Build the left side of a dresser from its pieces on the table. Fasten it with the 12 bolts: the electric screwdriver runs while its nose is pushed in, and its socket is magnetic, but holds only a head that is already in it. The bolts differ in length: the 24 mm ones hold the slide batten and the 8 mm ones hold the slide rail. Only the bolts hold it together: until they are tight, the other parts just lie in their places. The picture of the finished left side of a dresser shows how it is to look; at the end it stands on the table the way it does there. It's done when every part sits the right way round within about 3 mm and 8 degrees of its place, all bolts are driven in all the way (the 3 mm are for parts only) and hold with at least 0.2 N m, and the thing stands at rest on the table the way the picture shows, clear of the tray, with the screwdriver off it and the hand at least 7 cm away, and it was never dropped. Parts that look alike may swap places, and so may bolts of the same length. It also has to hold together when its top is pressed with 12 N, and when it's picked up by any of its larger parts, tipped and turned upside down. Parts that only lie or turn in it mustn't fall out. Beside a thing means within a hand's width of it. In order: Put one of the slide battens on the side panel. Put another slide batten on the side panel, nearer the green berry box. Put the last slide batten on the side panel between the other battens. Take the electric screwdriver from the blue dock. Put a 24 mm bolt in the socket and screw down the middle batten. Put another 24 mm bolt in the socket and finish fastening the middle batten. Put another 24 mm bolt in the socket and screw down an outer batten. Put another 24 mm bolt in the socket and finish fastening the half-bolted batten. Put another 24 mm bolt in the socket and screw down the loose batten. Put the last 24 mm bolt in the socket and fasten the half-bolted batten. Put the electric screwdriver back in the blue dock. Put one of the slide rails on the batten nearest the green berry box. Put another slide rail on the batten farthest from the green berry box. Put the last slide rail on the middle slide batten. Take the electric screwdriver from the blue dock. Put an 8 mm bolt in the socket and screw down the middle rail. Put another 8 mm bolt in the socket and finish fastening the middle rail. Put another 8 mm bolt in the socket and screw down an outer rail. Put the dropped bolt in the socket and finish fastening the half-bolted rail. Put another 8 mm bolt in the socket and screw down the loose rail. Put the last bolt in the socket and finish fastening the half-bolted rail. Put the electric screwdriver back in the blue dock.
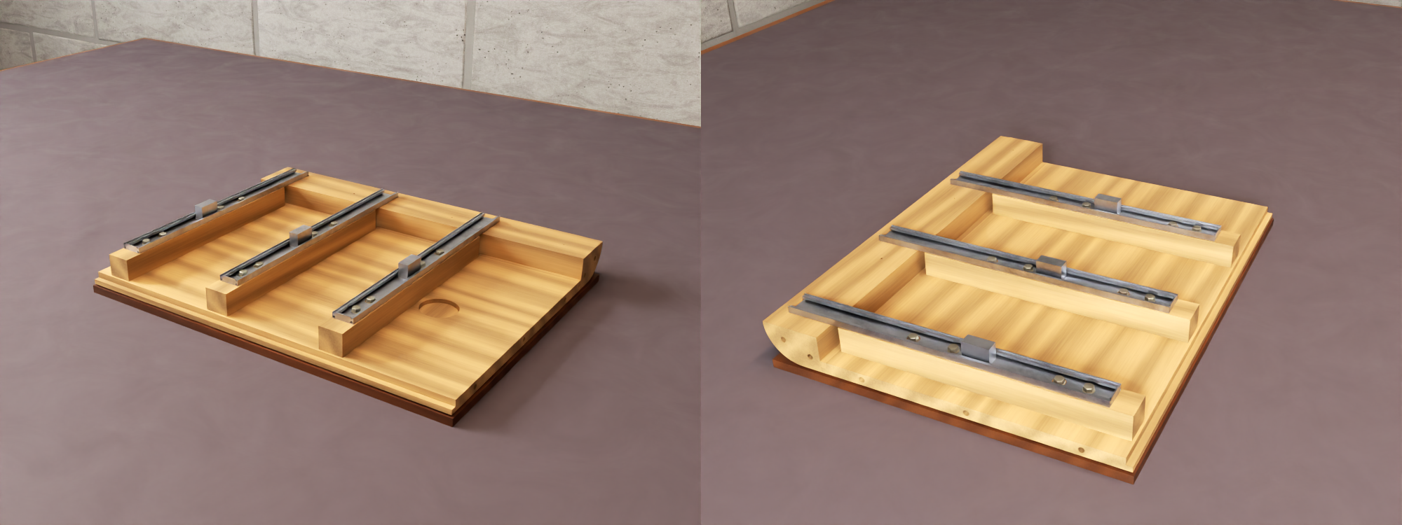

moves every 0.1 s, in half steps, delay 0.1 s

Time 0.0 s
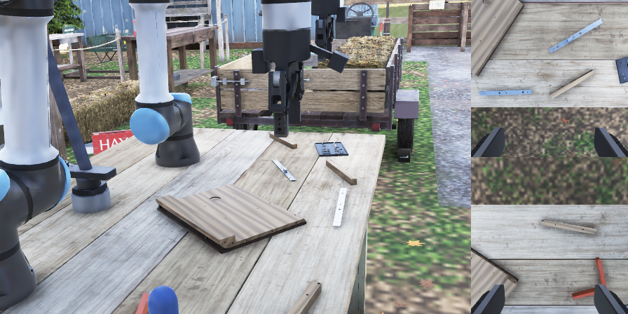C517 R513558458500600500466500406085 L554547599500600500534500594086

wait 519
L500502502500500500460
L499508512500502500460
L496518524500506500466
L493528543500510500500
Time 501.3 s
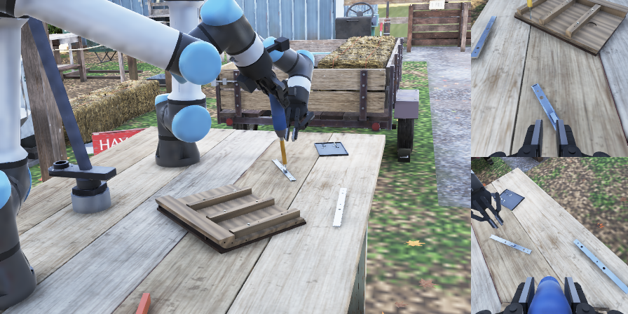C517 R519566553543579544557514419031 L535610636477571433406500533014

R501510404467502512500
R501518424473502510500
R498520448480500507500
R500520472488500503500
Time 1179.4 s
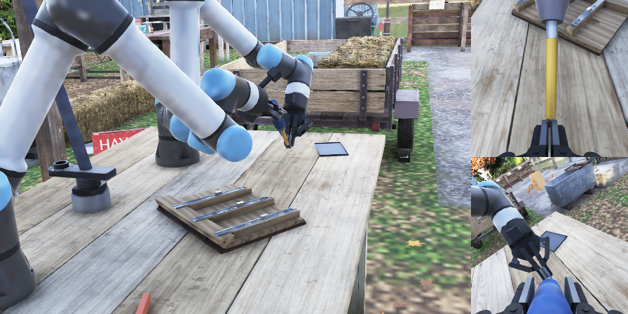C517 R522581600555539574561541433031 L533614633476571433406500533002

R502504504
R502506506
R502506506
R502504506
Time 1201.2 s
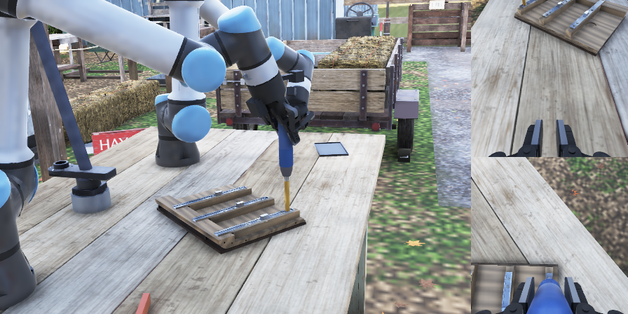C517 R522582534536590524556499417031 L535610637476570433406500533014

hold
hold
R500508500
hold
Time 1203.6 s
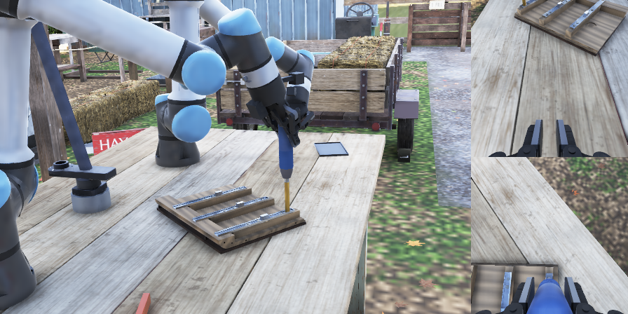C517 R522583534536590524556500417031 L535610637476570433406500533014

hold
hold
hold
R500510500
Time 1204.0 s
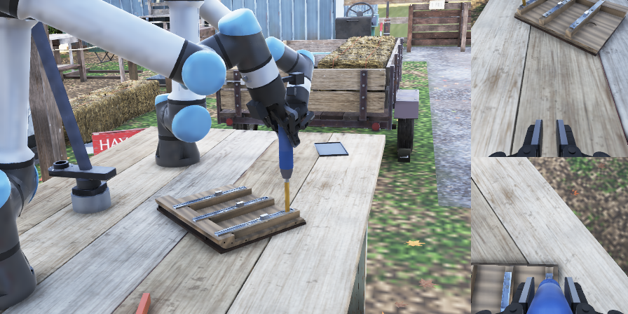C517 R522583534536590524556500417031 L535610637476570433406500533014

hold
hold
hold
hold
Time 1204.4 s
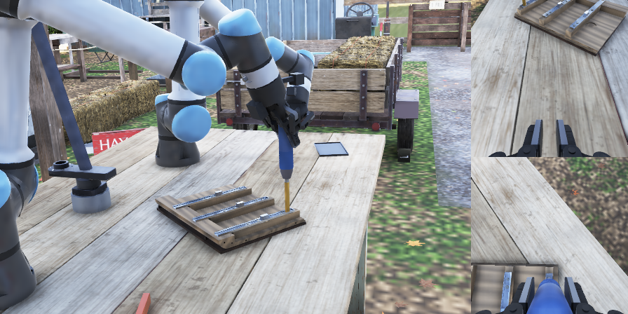C517 R522584534536590524556500417031 L535610637476570433406500533014

hold
hold
hold
hold
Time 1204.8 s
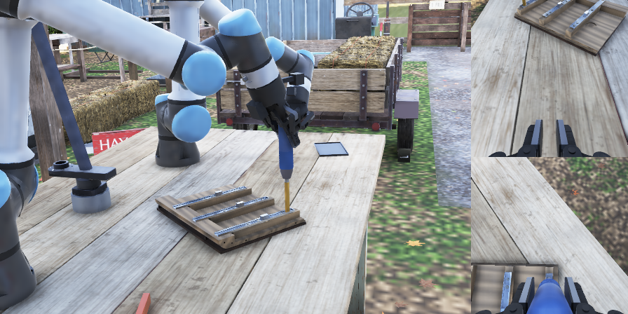C517 R522584534536590524556500417031 L535610637476570433406500533014

hold
hold
hold
hold
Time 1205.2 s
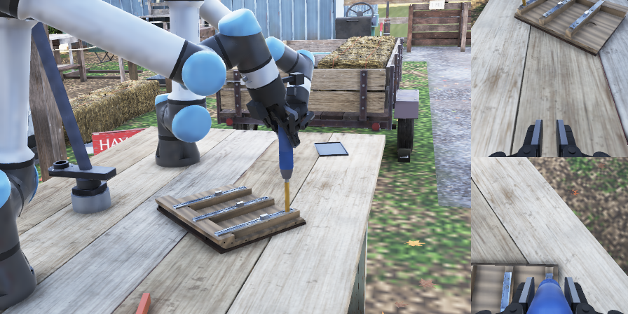C517 R522583534536590524556500417031 L535610637476570433406500533014

hold
hold
hold
hold
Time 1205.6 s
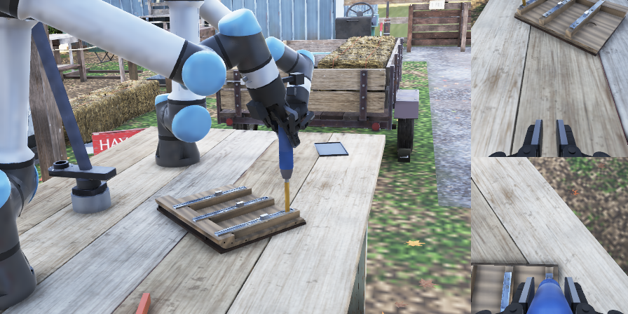C517 R522583534536590524556500417031 L535610637476570433406500533014

hold
hold
hold
hold
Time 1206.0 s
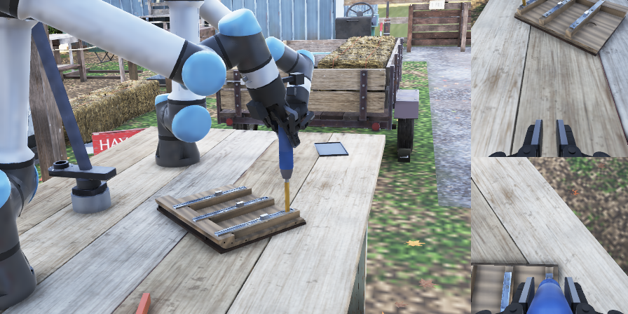C517 R522583534536590524556500417031 L535610637476570433406500533014

hold
hold
hold
hold
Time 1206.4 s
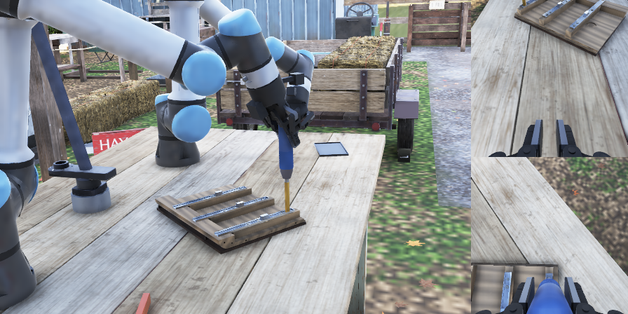C517 R522583534536590524556500417031 L535610637476570433406500533014

hold
hold
hold
hold
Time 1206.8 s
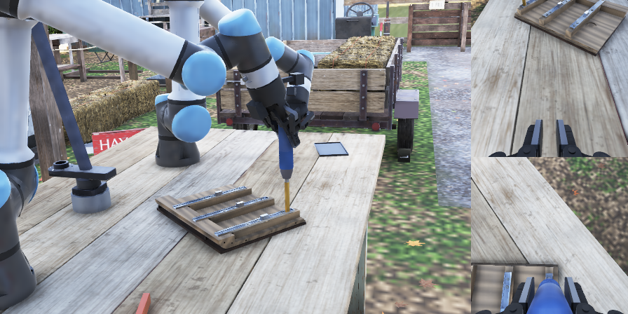C517 R522583534536590524556500417031 L535610637476570433406500533014

hold
hold
hold
hold
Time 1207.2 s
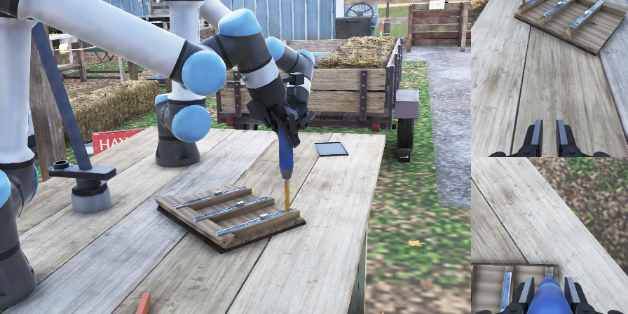C517 R522583534536590524556500417031 L535610637476570433406500533014

hold
hold
hold
hold
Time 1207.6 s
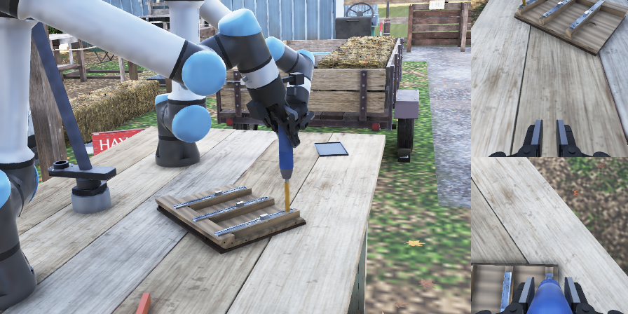C517 R522583534536590524556500417031 L535610637476570433406500533014

hold
hold
hold
hold
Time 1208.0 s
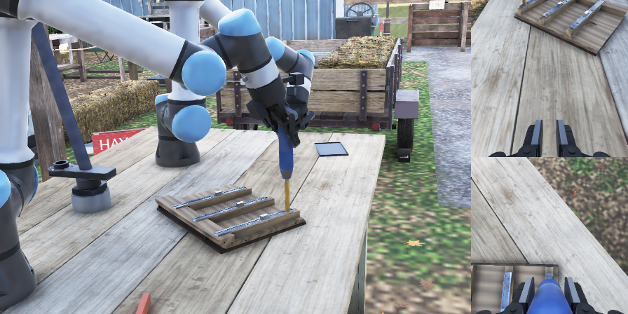C517 R522583534536590524556500417031 L535610637476570433406500533014

hold
hold
hold
hold
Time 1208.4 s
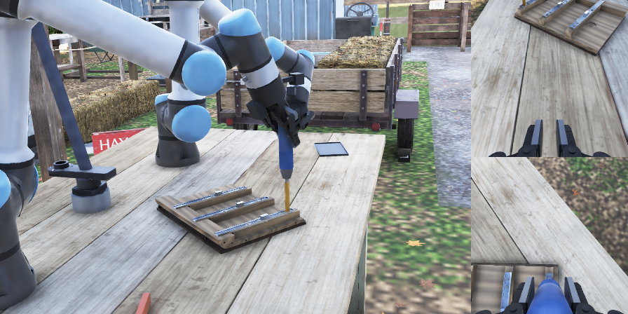C517 R522583534536590524556500417031 L535610637476570433406500533014

hold
hold
hold
hold
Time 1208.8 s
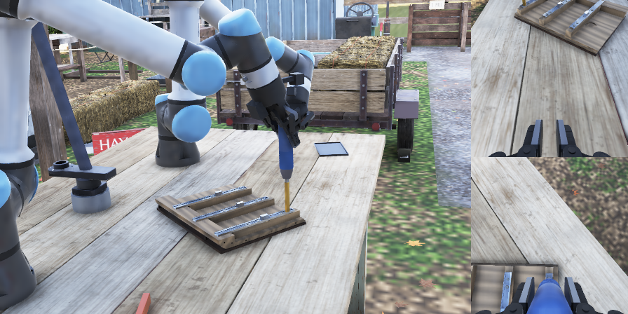C517 R522583534536590524556500417031 L535610637476570433406500533014

R500504500
R500500502
R498490498
R498478494500502500500
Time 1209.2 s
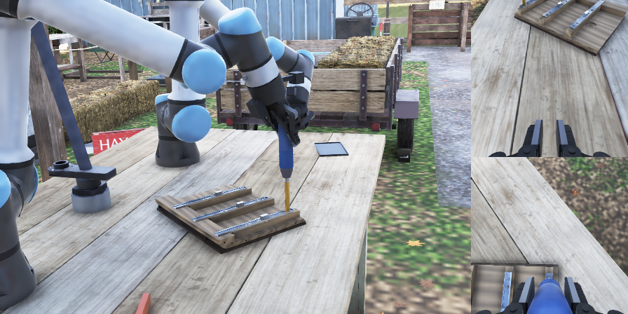C517 R522583534536590524556499417031 L535610637476570433406500533014

R495462480500506500500
R489450463498510500500
R484446441500514500500
R478448421500518500500
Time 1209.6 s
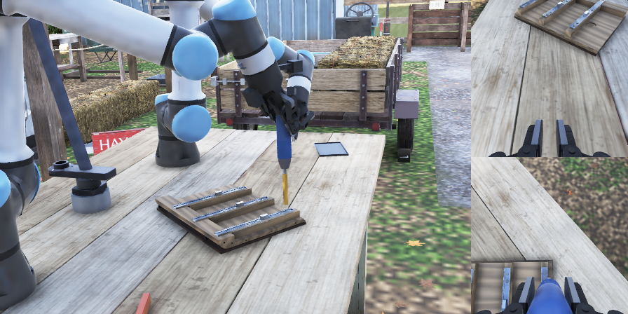C517 R520573526538590521550499413031 L535610637476570433406500533014

R476448411500520500500
R475448407498522500500
R474450410498522502500
R471452408498524502500
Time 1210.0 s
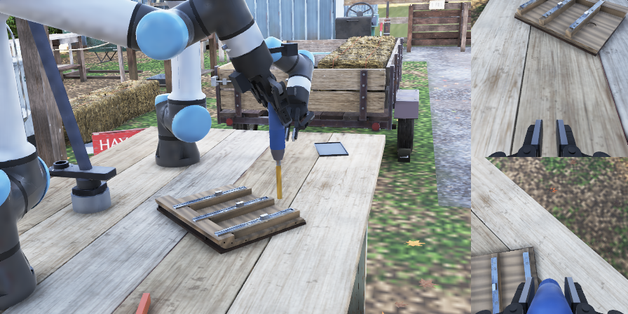C517 R515564509541590516538499407031 L535610637476570433406500533014

R471454408498524502500
R473456406498524502500
R473458406500524500500
R473460404500524500500
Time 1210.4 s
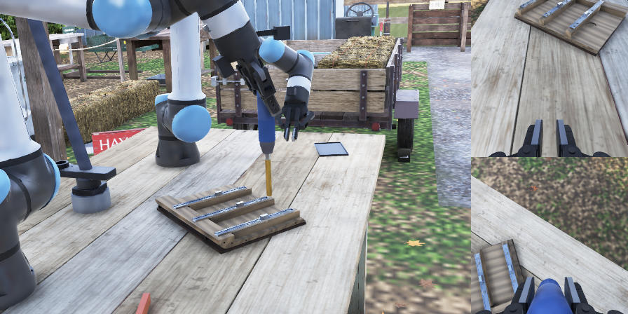C517 R508554489542590509521500402031 L535610637476570433406500533014

R473464404498524502500
R473468398498524502500
R475472396498526500500
R477478397498526500500
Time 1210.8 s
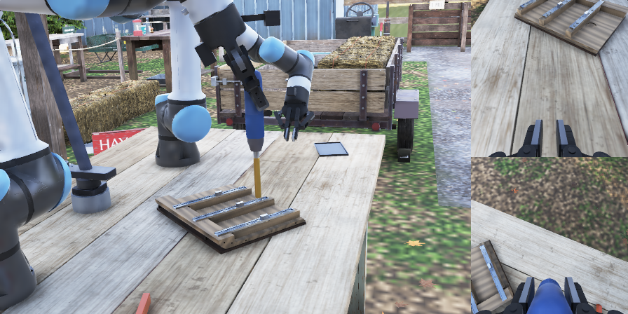C517 R502547467543590501503500400031 L535610637476570433406500533014

R473482398498524500500
R469486400500524502500
R467488400500526502500
R469492398498526500500
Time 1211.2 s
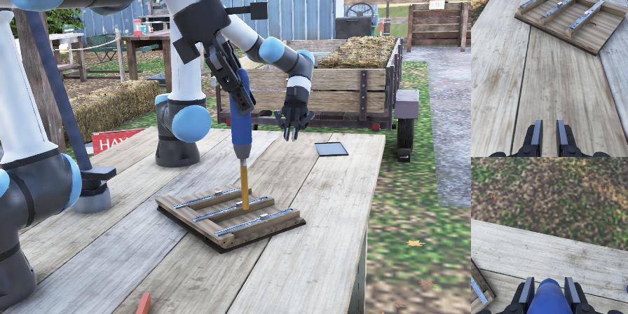C517 R495543446543590493484500401031 L535610637476570433406500533014

R471496396498526500500
R471500396498526502500
R471504396498526502500
R473506396498526500500
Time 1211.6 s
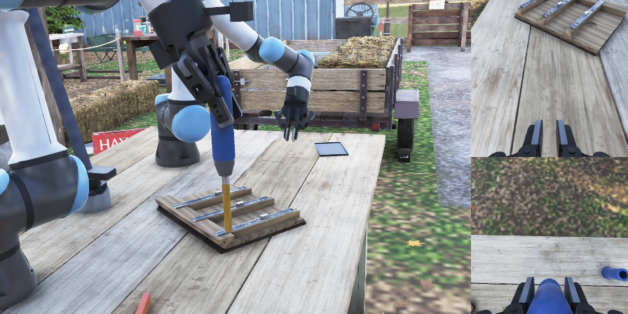C517 R488543423540590485466500406031 L535610637476570433406500533014

R473510398500526500500
R473514396500526500500
R473518398498524500500
R471522398498524500500
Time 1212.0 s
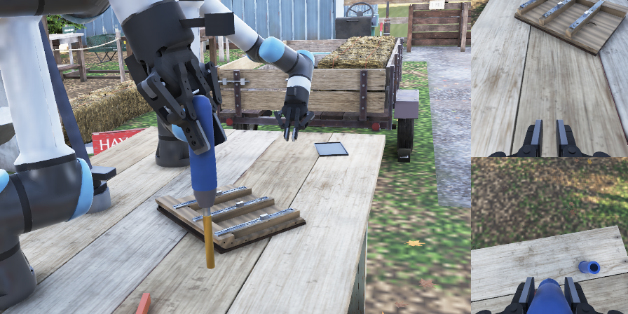C517 R482546401537590478449500414031 L535610637476570433406500533014

R471526402498526500500
R471528406498526500500
R474532416498522500500
R477540427500518502500
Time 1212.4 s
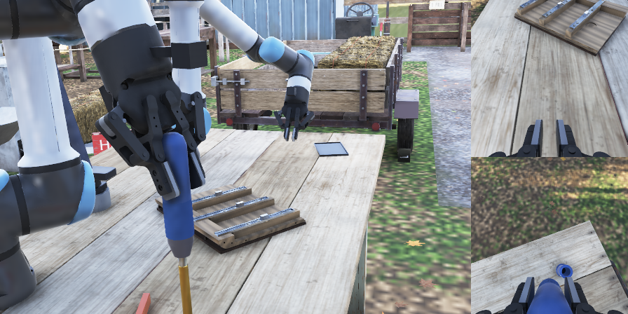C517 R475552379532590471434500425031 L535610637476570433406500533014

R484550447500514502500
R492558467498508500500
R495560486
R498564498
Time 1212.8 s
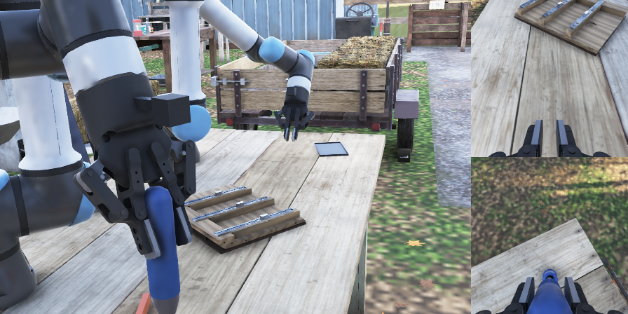C517 R472563369529590468428499431031 L535610637476570433406500533014

R498562504
R498562504
R500556502
R502552500
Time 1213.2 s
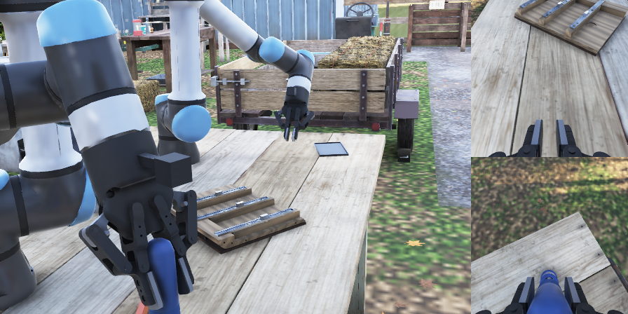C517 R472577370529590468428499431031 L535610637476570433406500533014

R502544500
R500536500
R500526502
R500518500
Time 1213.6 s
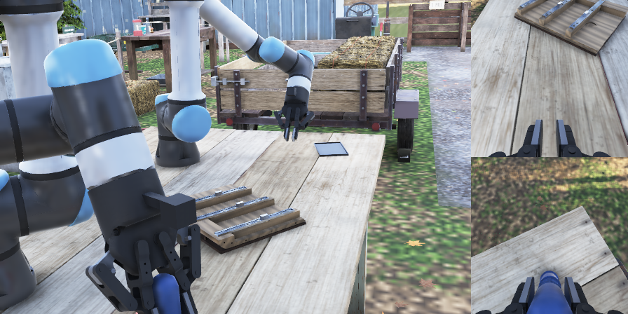C517 R472587369529590468428499431031 L535610637476570433406500533014

R500510500
R500508500
hold
R502502500500502498500
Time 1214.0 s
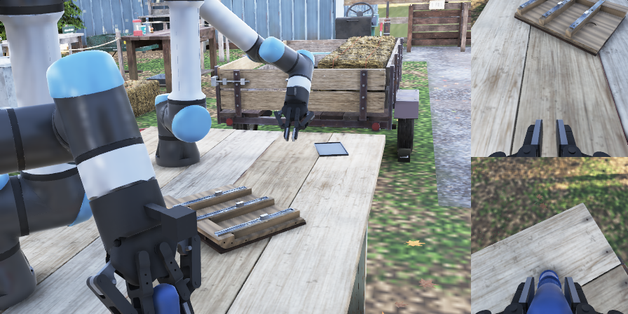C517 R472589370528590468428498431031 L535610637476570433406500533014

hold
hold
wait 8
R502502500500500498531
hold
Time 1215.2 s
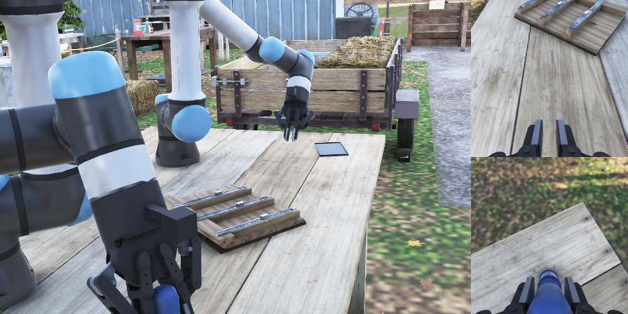C517 R472589370528591468427498432031 L535610637476570433406500533014

R500502500500500498500
hold
R500498500
R498492502
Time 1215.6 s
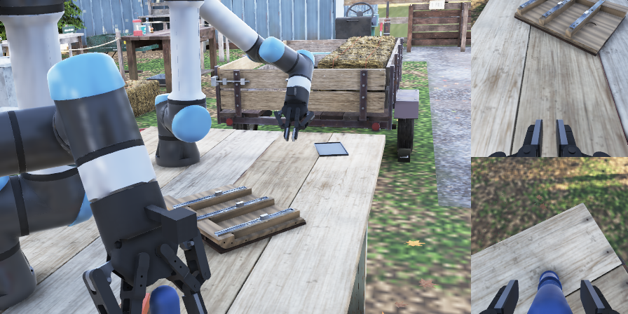C517 R472590369529590468427499431062 L535610637476570433406500533014

R494484506
R489470511
R487456515
R483448519
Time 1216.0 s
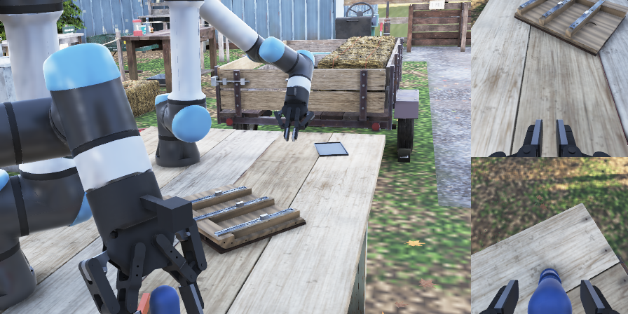C517 R471586371529590468427499431062 L535610637476570433406500533014

R482444523
R483448519
R485456515
R489468511
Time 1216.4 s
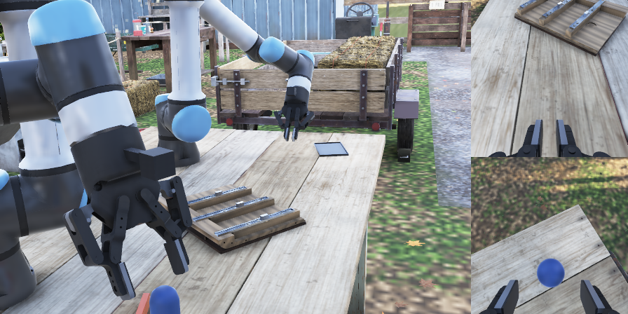C517 R467574375529590468427499431062 L535610637476570433406500533014

R492480507
R496490502
hold
hold
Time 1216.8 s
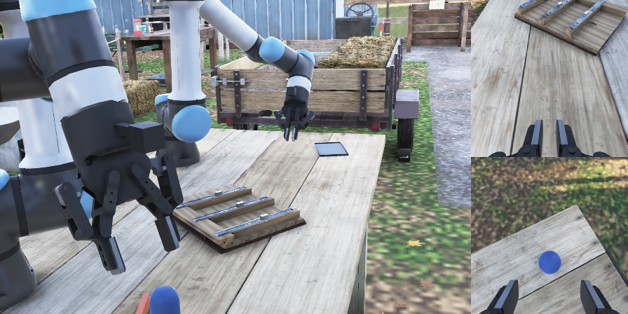C517 R465569377529590468427499431062 L535610637476570433406500533014

hold
hold
hold
hold
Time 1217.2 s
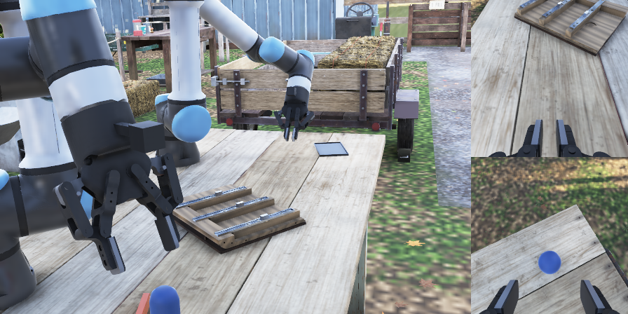C517 R465569377529590468427499431062 L535610637476570433406500533014

hold
hold
hold
hold
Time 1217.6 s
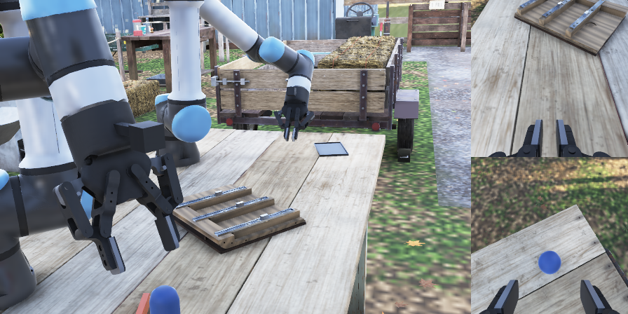C517 R465569377529590468427499431062 L535610637476570433406500533014

done
